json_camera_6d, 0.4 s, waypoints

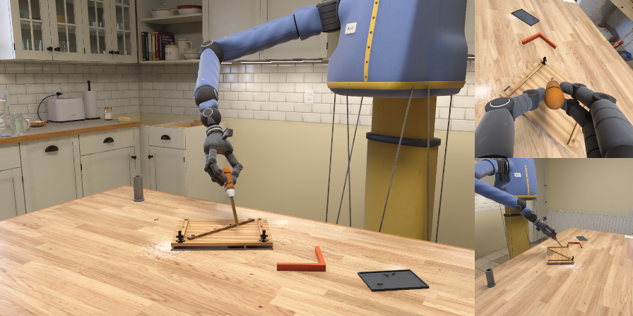R -37 69 1438, 23 83 -51, -82 -12 -56, 17, tips 0 -24 175, 15 19 177, -15 12 176. Base. Camera 523, 0 -98 -19
{"arm": {"position": [-0.037, 0.069, 1.438], "rotation": [0.529, -0.549, -0.647, -0.817, -0.123, -0.564], "gripper": 0.017, "thumb": [0.000, -0.024, 0.175], "index": [0.015, 0.019, 0.177], "middle": [-0.015, 0.012, 0.176]}, "base": [0.000, 0.000, 0.000]}

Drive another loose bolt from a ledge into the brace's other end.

{"arm": {"position": [-0.119, 0.050, 1.376], "rotation": [0.696, -0.299, -0.653, -0.697, -0.064, -0.714], "gripper": 0.003, "thumb": [0.000, -0.005, 0.167], "index": [0.015, -0.005, 0.166], "middle": [-0.015, 0.008, 0.174]}, "base": [0.000, 0.000, 0.000]}
